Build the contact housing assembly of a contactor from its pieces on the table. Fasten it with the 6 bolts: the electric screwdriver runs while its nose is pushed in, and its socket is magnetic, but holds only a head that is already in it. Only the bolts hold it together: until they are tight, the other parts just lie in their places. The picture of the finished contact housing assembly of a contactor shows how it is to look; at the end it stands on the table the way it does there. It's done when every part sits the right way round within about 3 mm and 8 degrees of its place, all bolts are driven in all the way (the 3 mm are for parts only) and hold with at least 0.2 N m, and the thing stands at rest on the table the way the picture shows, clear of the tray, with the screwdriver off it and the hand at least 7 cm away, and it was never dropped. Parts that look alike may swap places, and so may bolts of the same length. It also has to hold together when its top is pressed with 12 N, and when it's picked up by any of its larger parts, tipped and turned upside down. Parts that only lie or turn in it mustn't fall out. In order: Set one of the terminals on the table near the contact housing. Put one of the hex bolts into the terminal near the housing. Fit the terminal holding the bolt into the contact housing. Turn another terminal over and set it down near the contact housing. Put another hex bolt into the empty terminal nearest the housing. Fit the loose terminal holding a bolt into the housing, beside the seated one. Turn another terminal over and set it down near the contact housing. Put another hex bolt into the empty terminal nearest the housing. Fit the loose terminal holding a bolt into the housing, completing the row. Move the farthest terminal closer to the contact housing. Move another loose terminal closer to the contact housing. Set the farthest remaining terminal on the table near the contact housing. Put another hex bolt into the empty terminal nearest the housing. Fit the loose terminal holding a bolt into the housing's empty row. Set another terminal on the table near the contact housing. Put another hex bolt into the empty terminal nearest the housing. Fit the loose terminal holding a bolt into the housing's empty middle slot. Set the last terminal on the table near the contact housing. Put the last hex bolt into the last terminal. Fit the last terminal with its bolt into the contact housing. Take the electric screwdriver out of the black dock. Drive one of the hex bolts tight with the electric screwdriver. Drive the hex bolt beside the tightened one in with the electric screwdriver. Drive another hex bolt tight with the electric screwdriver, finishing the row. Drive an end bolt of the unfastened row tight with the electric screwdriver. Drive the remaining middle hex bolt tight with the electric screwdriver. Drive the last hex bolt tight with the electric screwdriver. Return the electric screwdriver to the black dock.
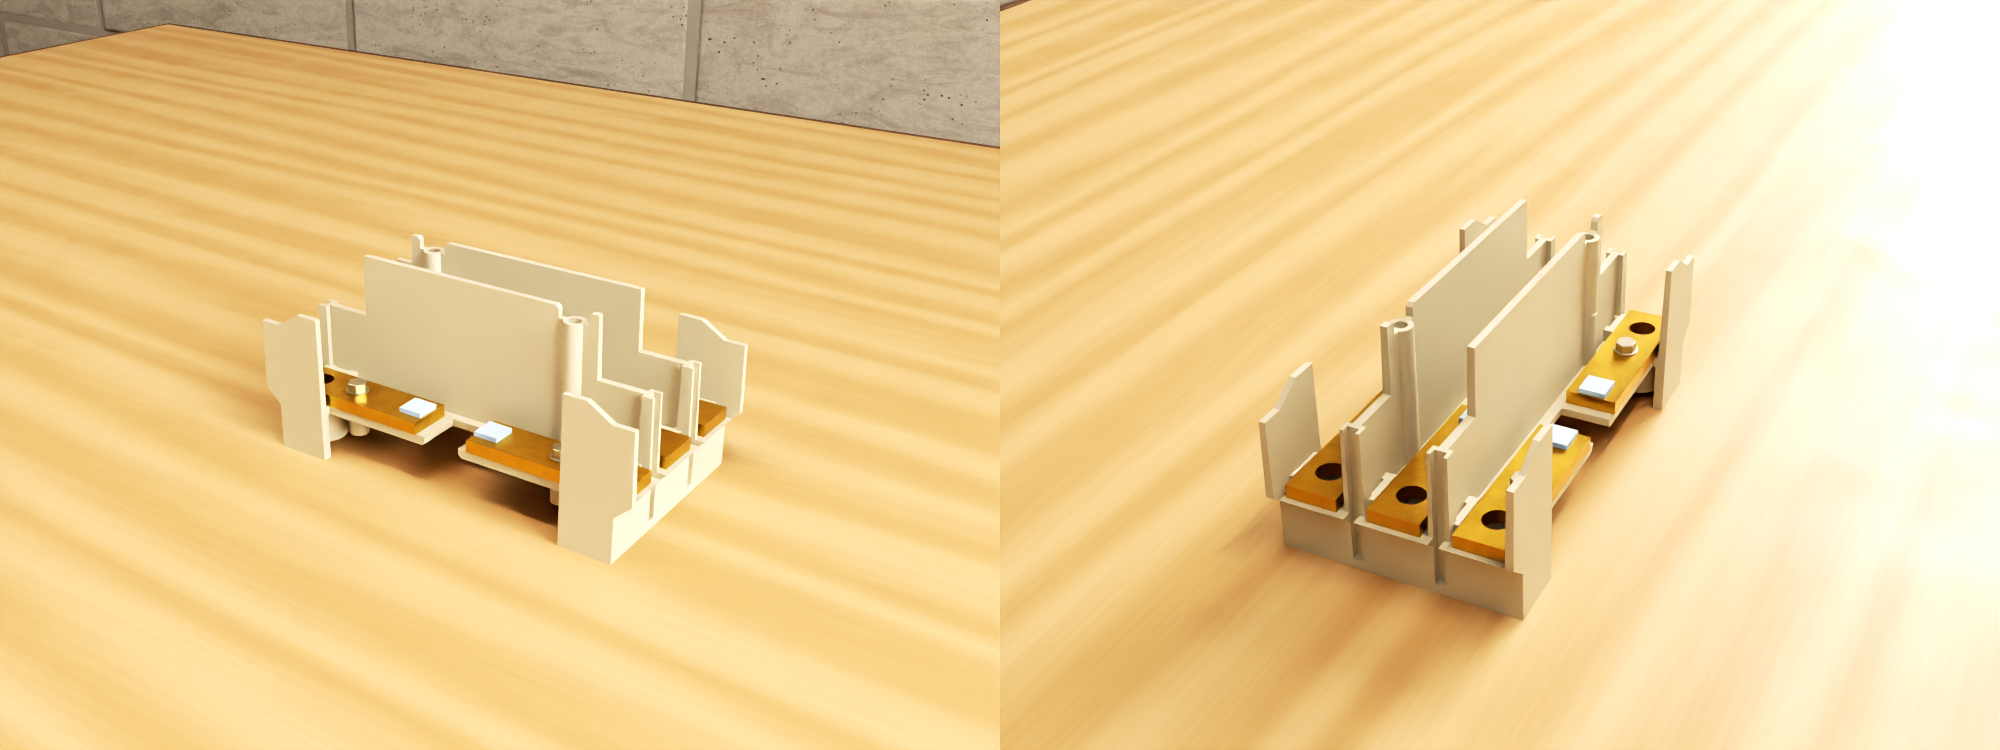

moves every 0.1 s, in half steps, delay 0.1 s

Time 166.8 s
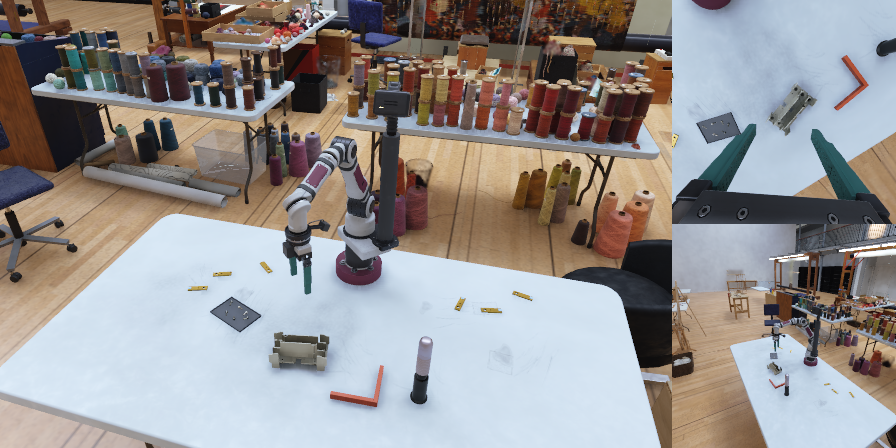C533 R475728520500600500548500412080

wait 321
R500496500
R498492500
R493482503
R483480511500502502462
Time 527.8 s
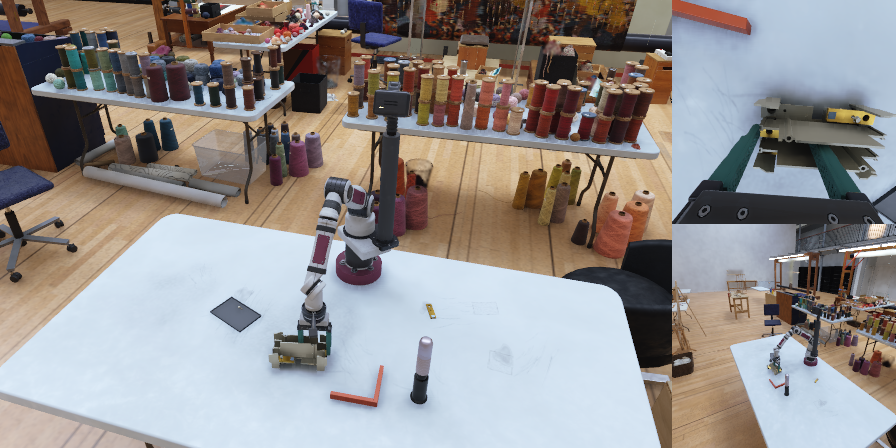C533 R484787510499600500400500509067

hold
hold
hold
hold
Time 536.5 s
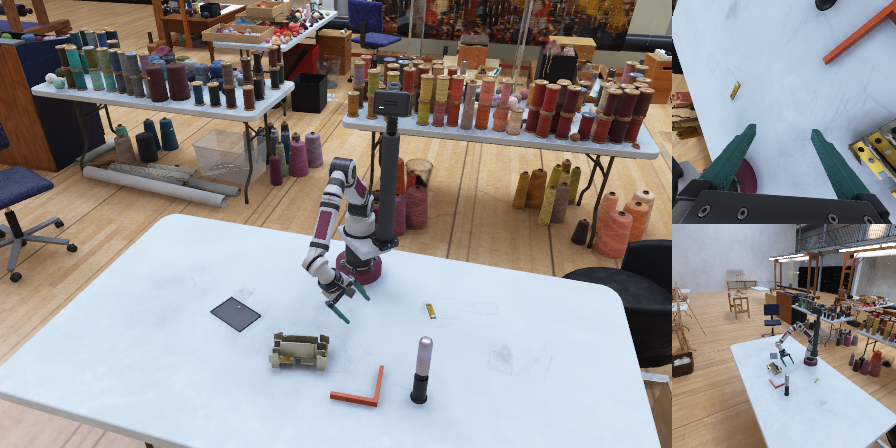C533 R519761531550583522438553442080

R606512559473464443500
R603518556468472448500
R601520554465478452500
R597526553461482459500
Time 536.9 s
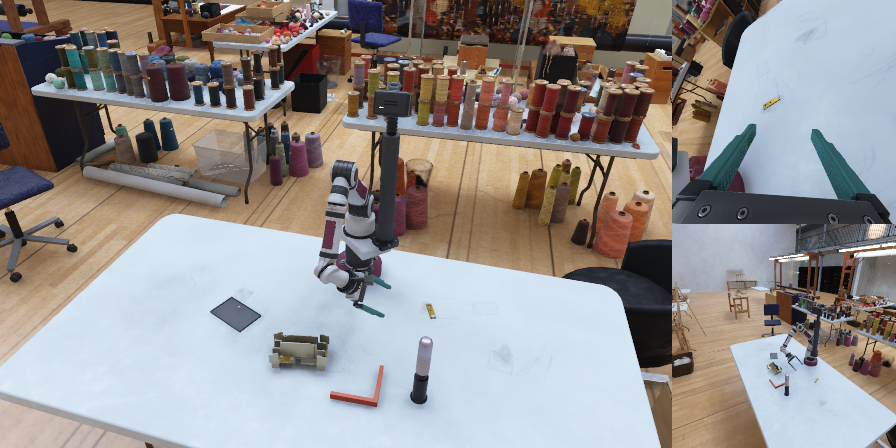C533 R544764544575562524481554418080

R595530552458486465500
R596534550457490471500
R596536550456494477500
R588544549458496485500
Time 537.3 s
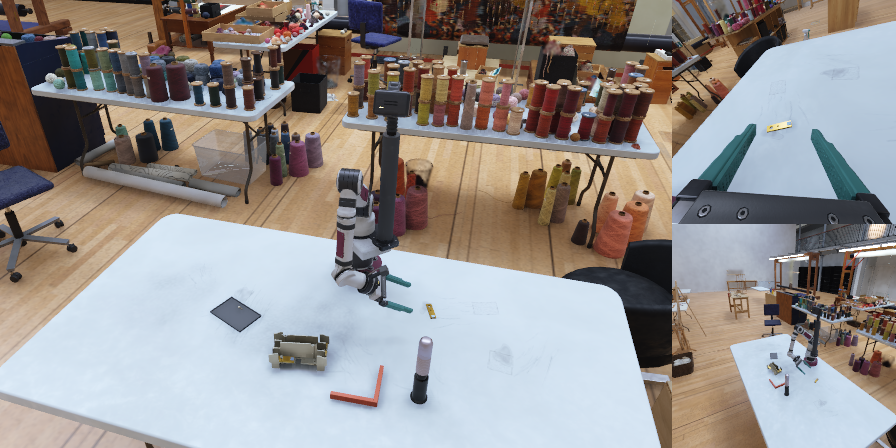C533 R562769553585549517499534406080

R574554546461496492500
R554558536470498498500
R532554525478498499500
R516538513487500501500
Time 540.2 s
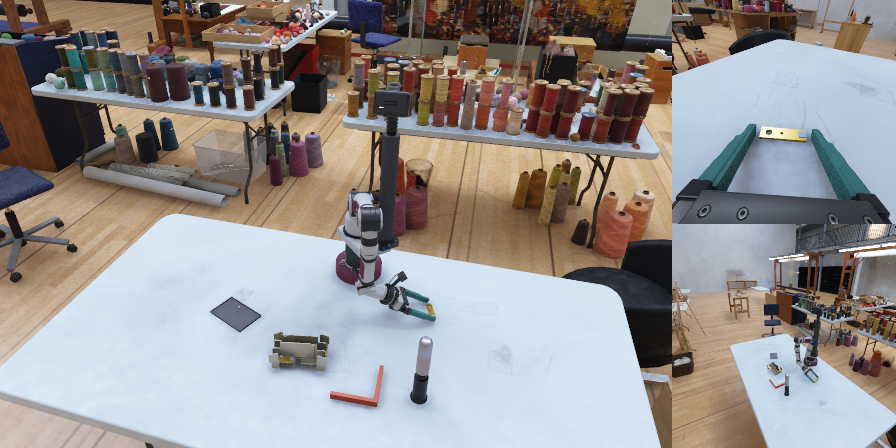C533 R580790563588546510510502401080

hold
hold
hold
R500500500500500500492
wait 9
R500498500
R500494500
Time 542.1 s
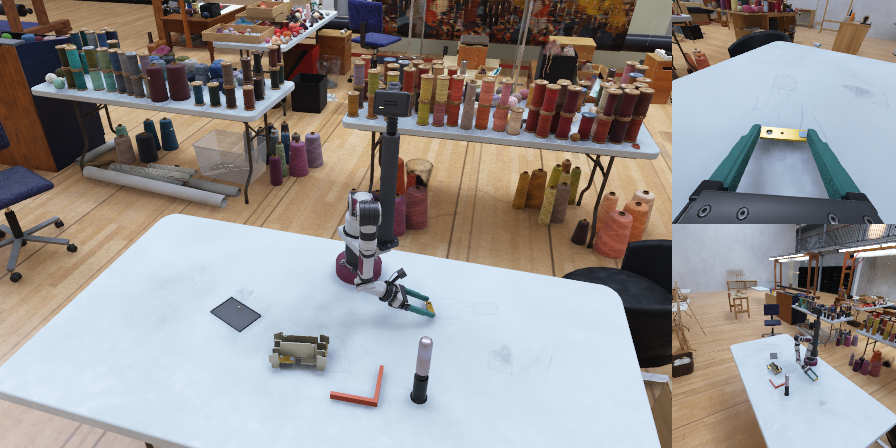C533 R577785562588546508508501400067

R427468469496514491500
R412476463496516489500
R403482466496516489500
R398486471496518491500
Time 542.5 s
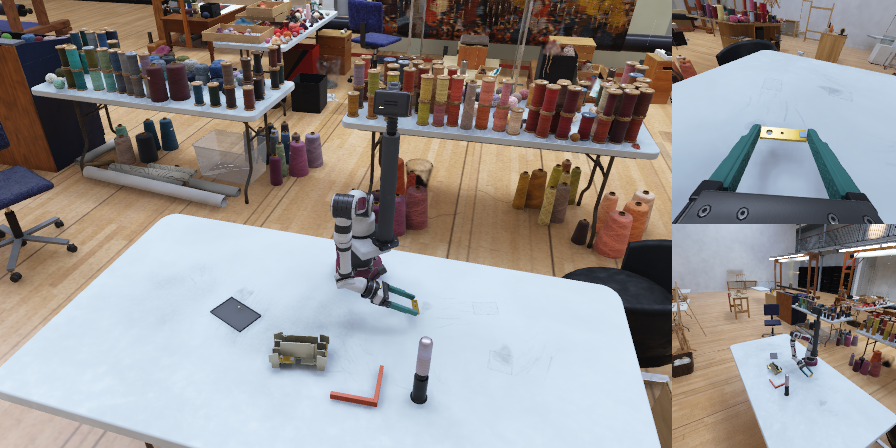C533 R560779555592539497497498400067

R395488474495518495500
R395490476497518495500
R395492476496518497500
R393494476498518498500
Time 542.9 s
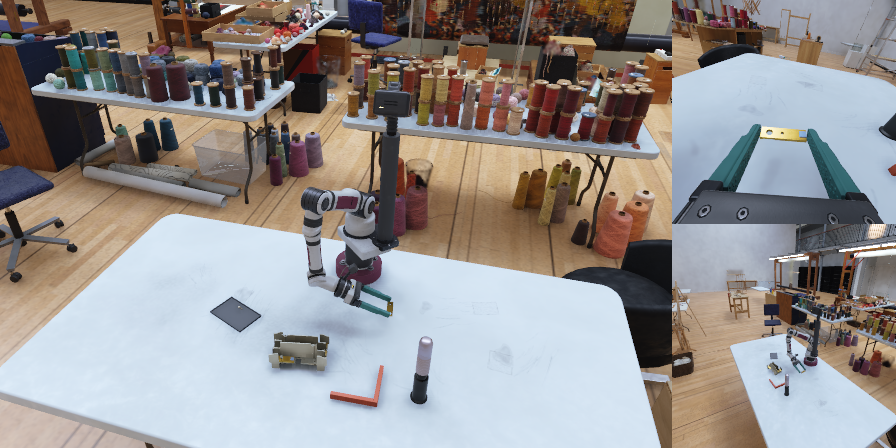C533 R541777551592536485485496401067

R393498476498516500500
R395502474500516502500
R397504475502518502500
R396506479504518503500
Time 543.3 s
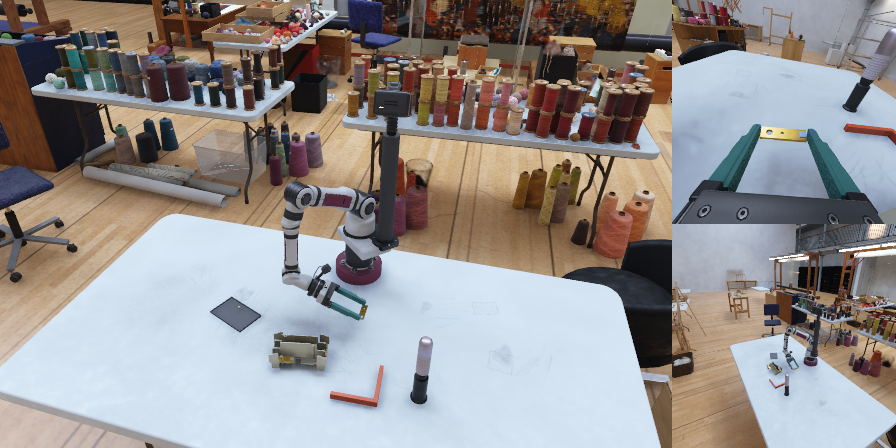C533 R519776545590536474474495404067

R394508480503516505500
R391510482503514505500
R391510486505516505500
R393512492507516506500
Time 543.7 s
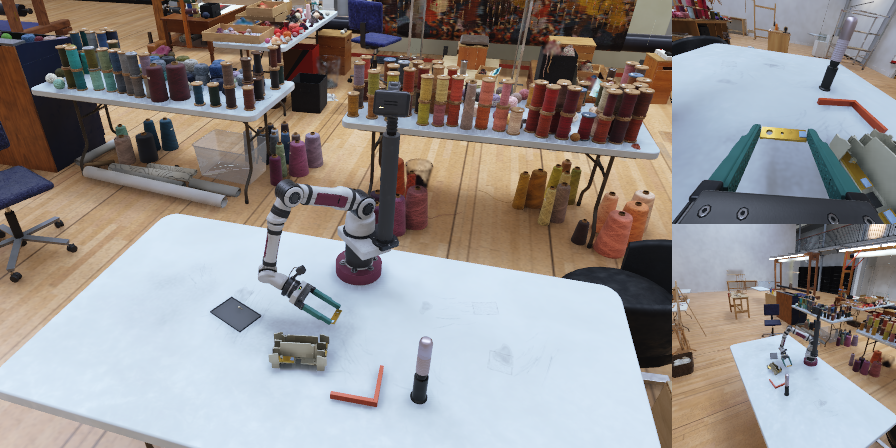C533 R497778541586538465464497407067

R394512499507516507500
R393516504507516506500
R400522510509514506500
R414528513509512506500
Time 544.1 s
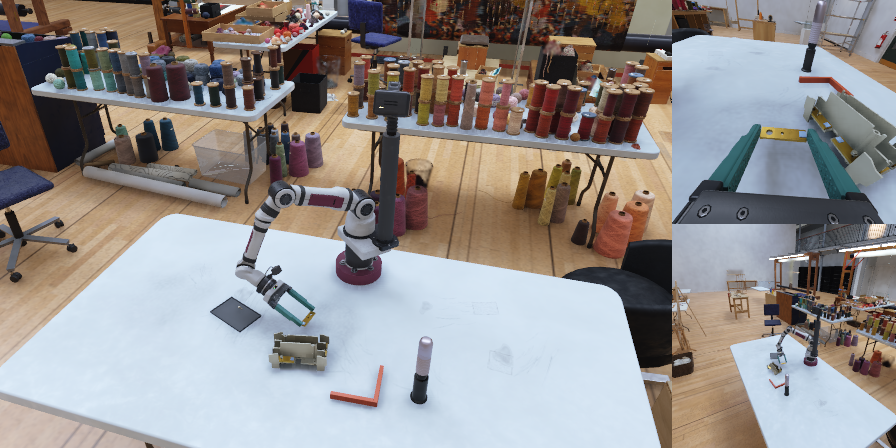C533 R475781541580543458454500411067

R434534511505510505500
R460536506504506503500
R481534502502504502500
R492526500
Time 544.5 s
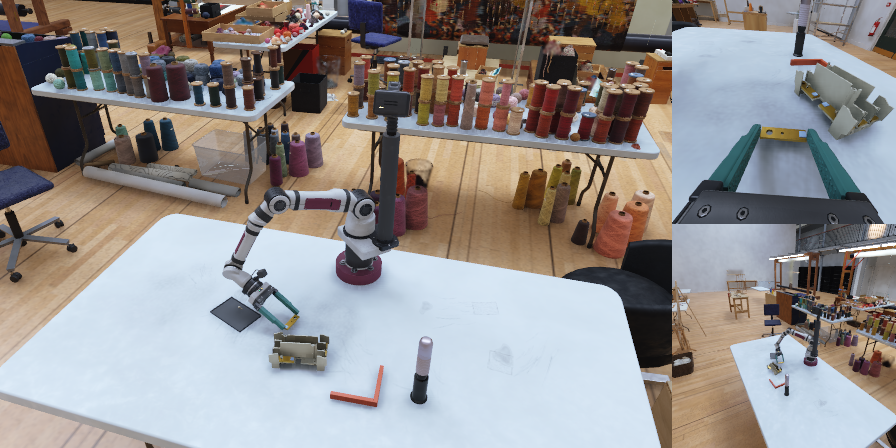C533 R463788543577546456449502414067

R496516501
R498508502
hold
R500502500
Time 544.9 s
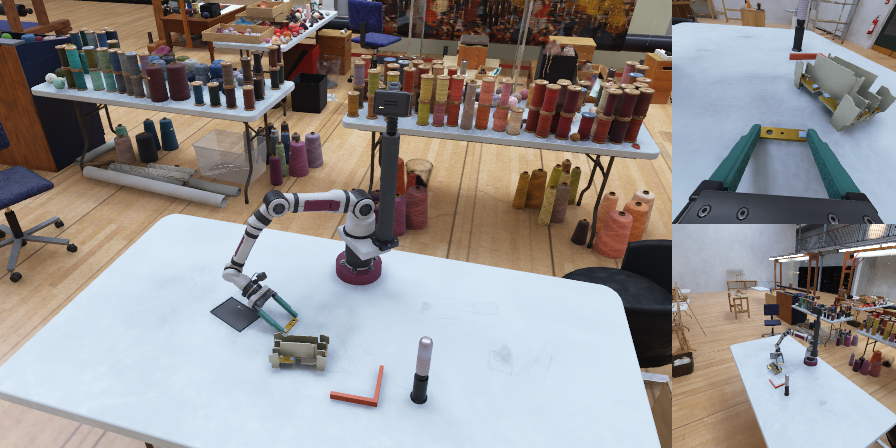C533 R463790543576547455449502414067

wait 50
R500502500500500500514
hold
hold
hold
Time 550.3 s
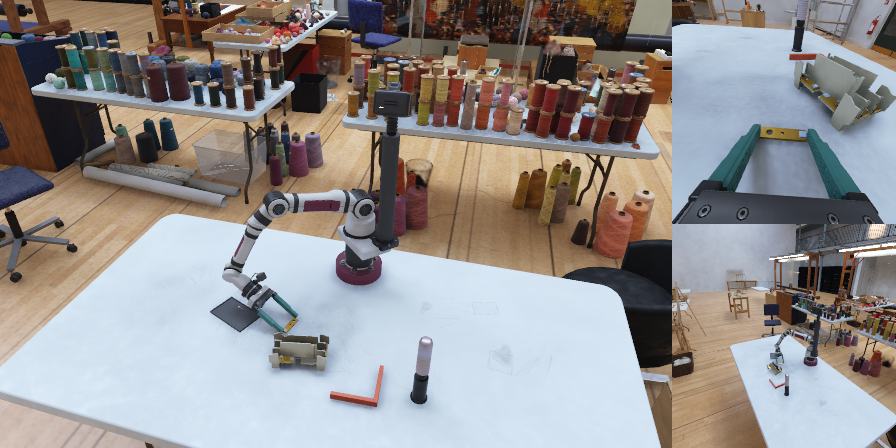C533 R463790543577546455449502414080

hold
R500496500
R500490500
R495480503502500502500
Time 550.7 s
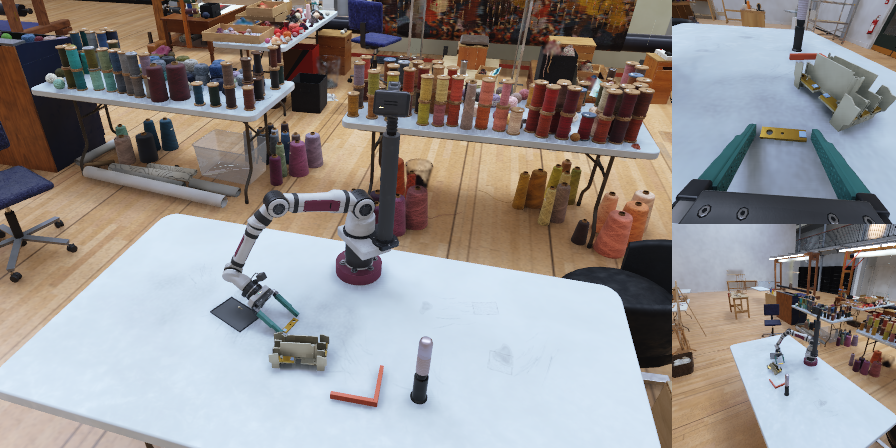C533 R463790543576547455449502414080

R486470507502500502460
R462470515503500507460
R438476524505500513460
R419486534509500518460
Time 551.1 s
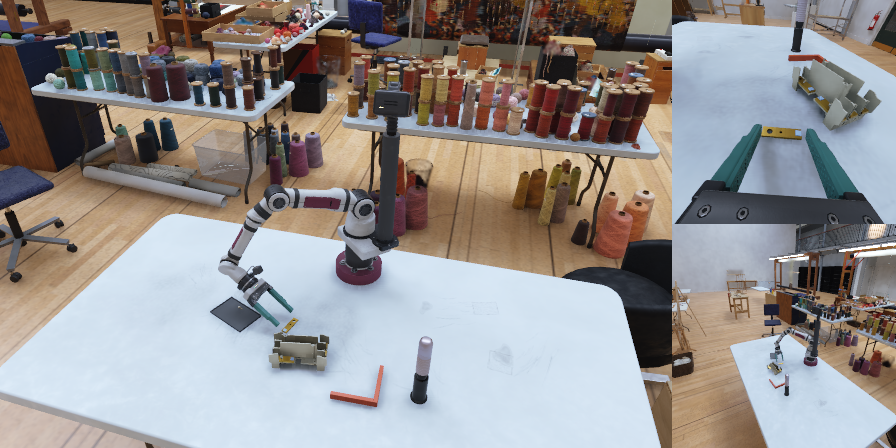C533 R458785546574550456449502414057

R408492540512502521463
R401498543514506521500
R401500543516506522500
R403500543516508524500
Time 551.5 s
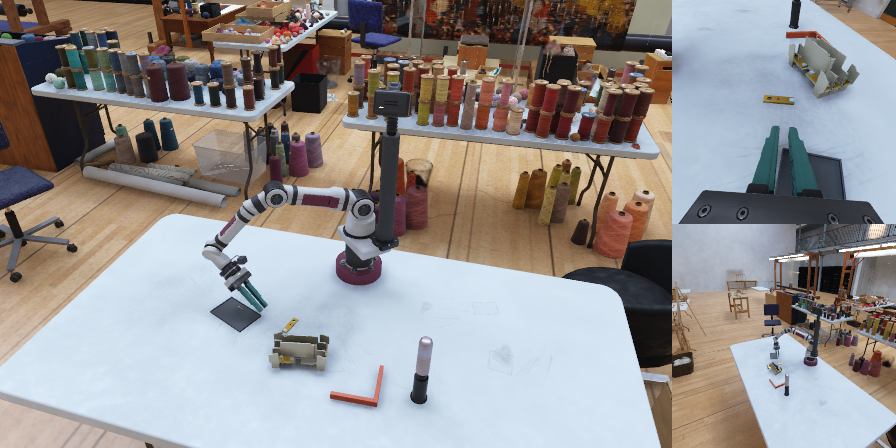C533 R436783555564566460446502416013

R406500540516508524500
R424508533512508519500
R448516524510506512500
R473514513505504507500
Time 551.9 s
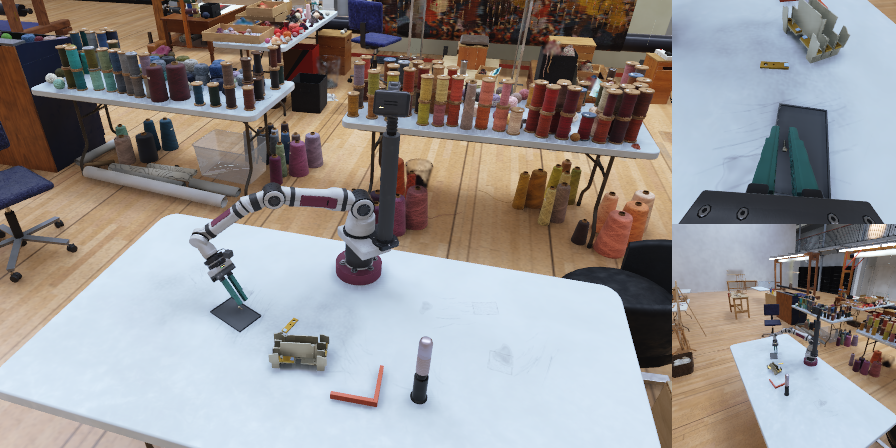C533 R421784562554576463442502419013

R489510504503502505500
R496506501
hold
hold
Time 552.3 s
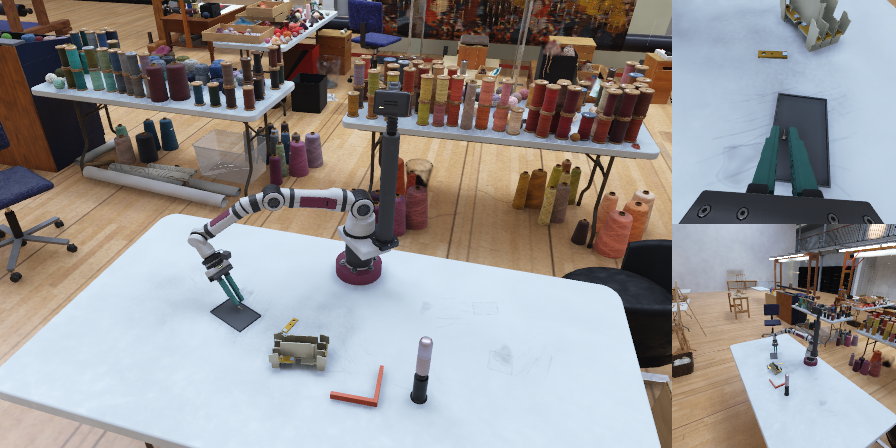C533 R419786563552578464441502419013

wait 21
R500502498500498500500
R500506498500494500500
R500512498500492500500
R500518498500490500500
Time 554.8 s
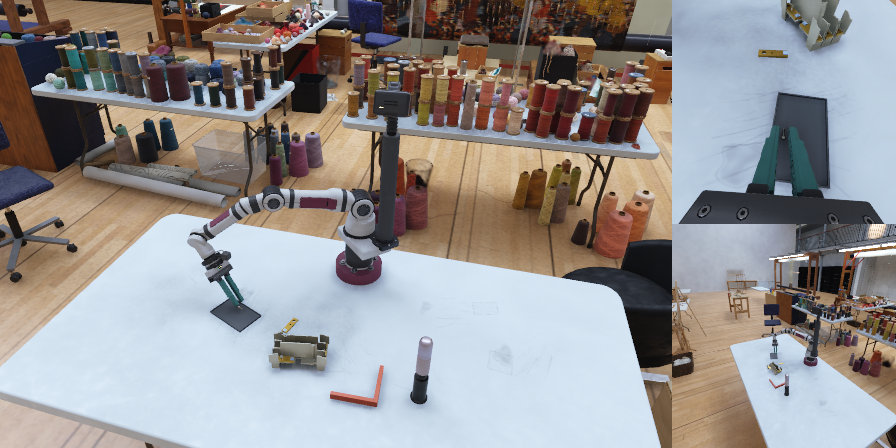C533 R419787562552578465443502418013

R500518498500492500500
R500516500
R500510500
R498506500
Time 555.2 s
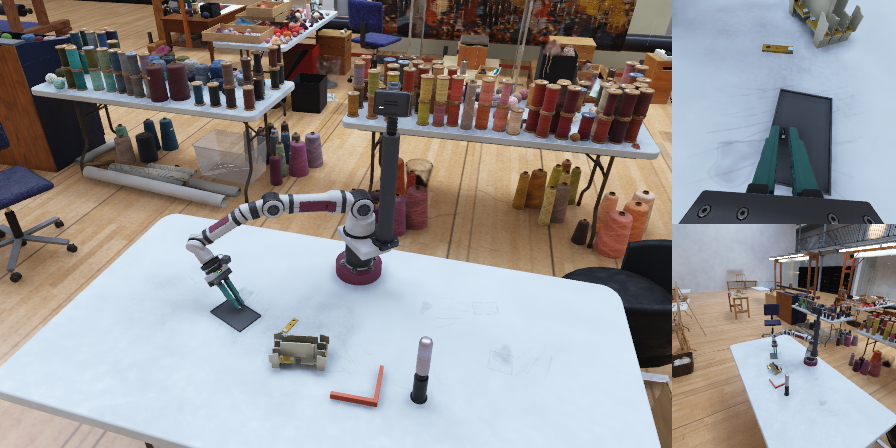C533 R419790562554578468447502415013

hold
hold
hold
R500500500500500500487
hold
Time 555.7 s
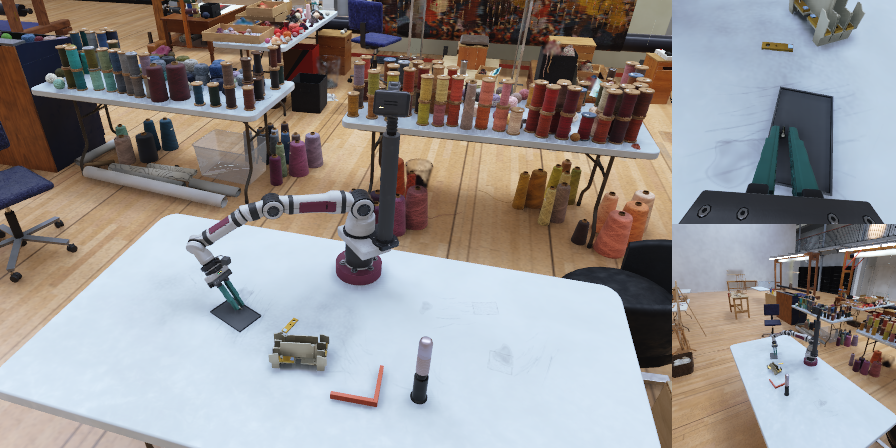C533 R419791562554578468447502415013

hold
hold
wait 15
R500498500
R500492498
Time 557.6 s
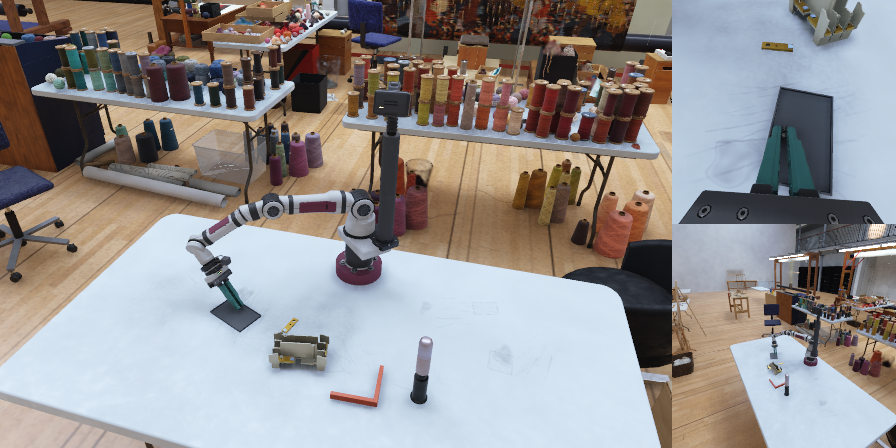C533 R419791562554578468447502415008

R502480498498494502500
R503466496493488505500
R511458488483470513500
R523458478473450521500
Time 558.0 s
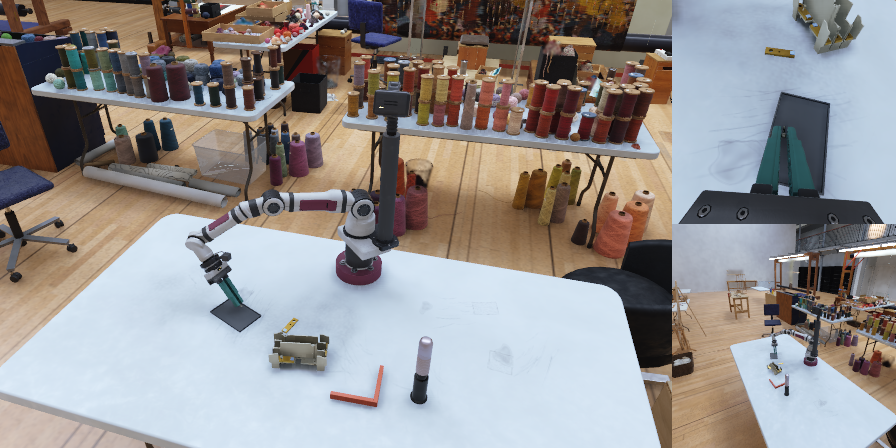C533 R419786562554578468452497412008

R533466470463430529500
R538474465459418532500
R542482464456412534500
R546486467456410534500
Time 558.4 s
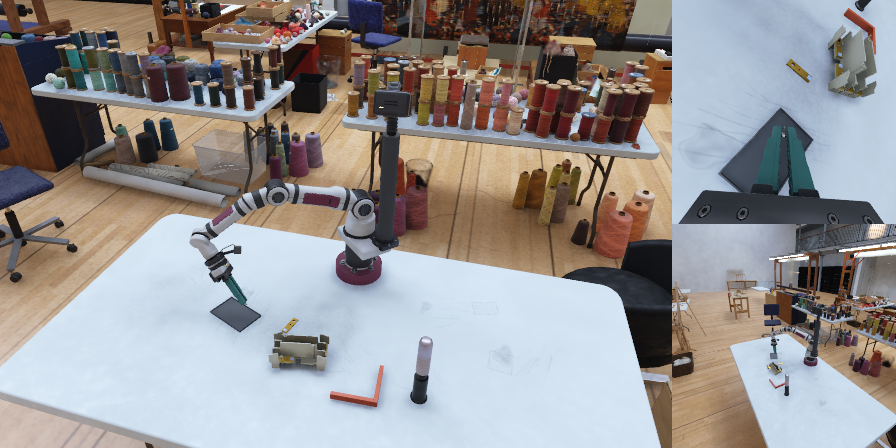C533 R427779555551582475512464408008

R549488469454410533500
R551490470457410532500
R553492472459408530500
R554496474459408530500
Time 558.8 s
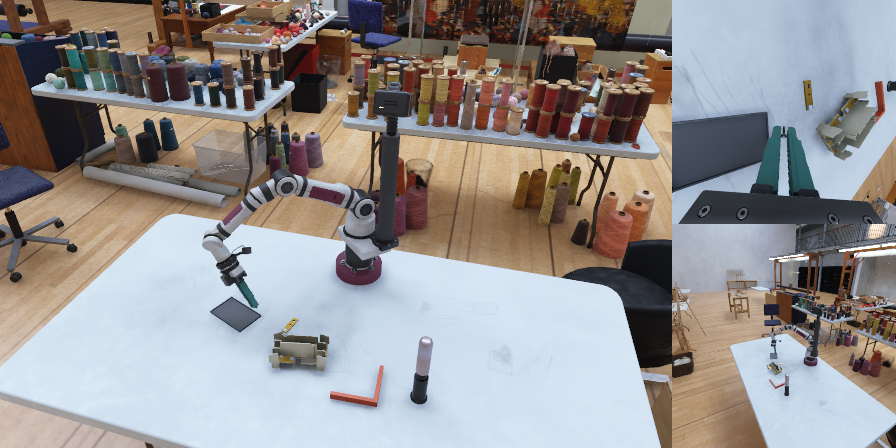C533 R436777549546586479565451443008

R555498481459406528500
R556502485461406529500
R558504487462406527500
R559506492464406527500
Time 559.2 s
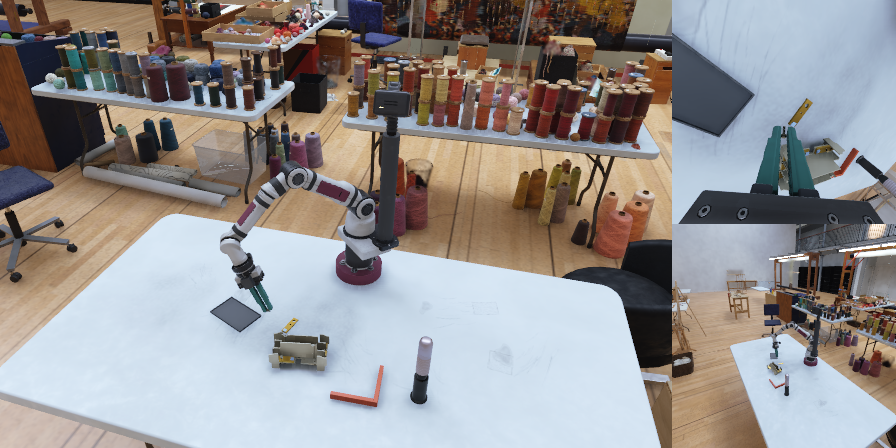C533 R449778546540590483591464520008

R560512496466406526500
R558518498468410526500
R547524499475426521500
R535528501483446515500
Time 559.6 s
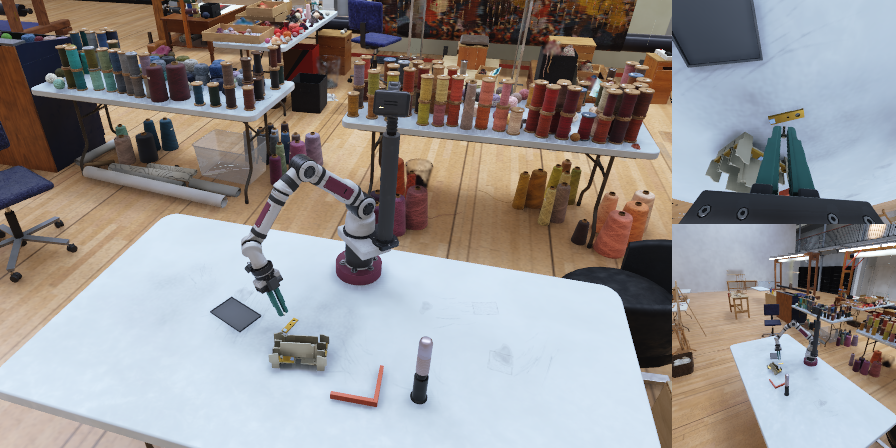C533 R459781545533593485568487572008

R520524502490468508500
R508516502495486503500
R500508500
hold
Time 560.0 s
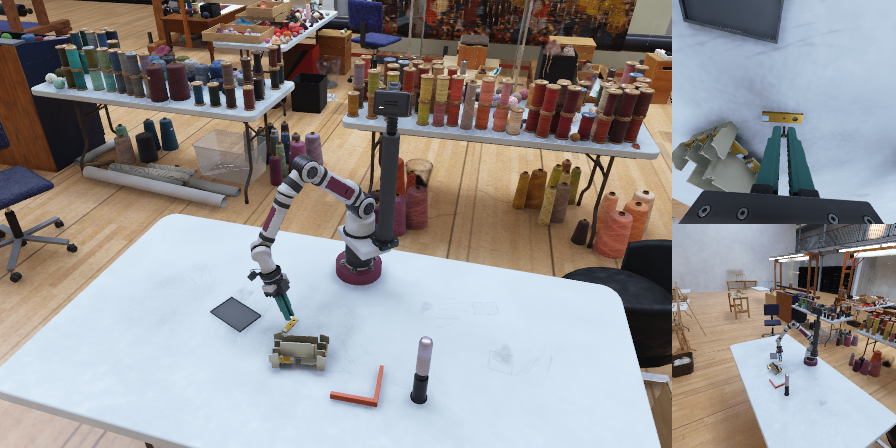C533 R462785545531594486553495585008

hold
R500500500
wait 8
R500502500
R500506500498498502500
R498512500
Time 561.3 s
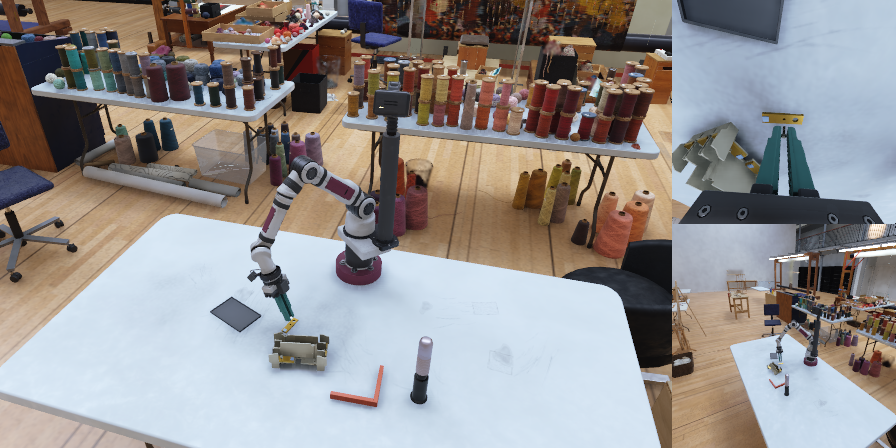C533 R462786545531594486553495585008

R498518502498498502500
R500518502498500502500
R500514502498500502500
R502510500496500499500
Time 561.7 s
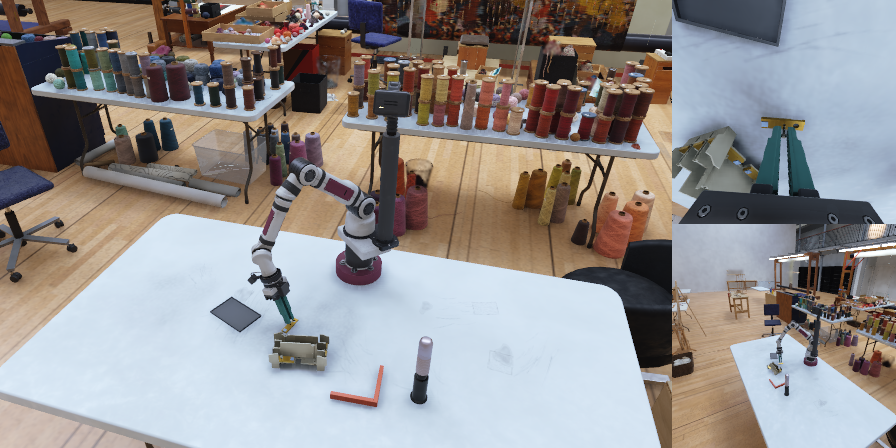C533 R462789546530594484552497585008

R505506497495500495500
R505504497494500491500
R505504497495500487500
R502502498493500486500
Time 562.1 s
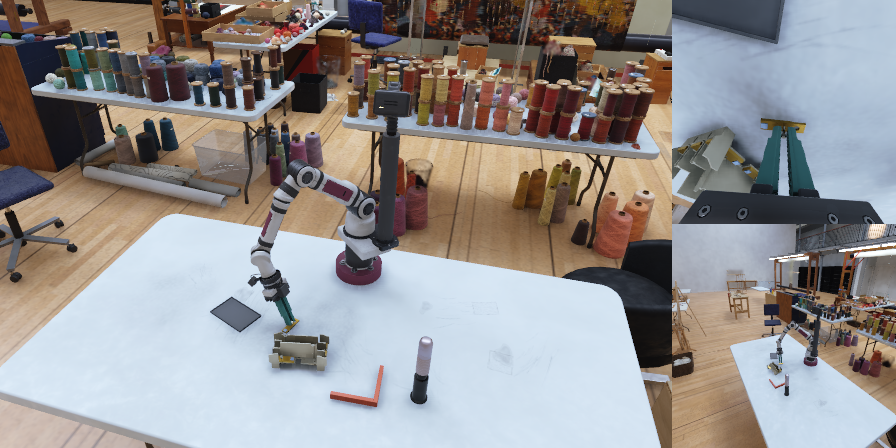C533 R463790545535592481552498586008

R500502500491500486500
R498502500491500486500
R498502502491500486500
R498500502492500488500
